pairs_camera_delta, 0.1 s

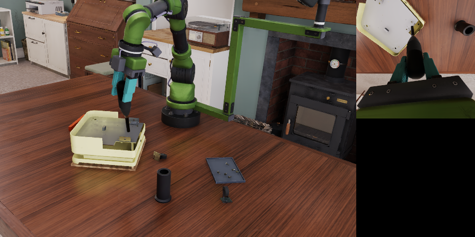R -162 -70 980, -25 87 42, 74 45 -50, 37. Camera 1362, 5 -92 -40

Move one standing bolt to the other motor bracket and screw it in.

position x=+0 y=+4 z=+5 rotation rx=+0.3 ry=+0.3 rz=+0.3 grip=-37
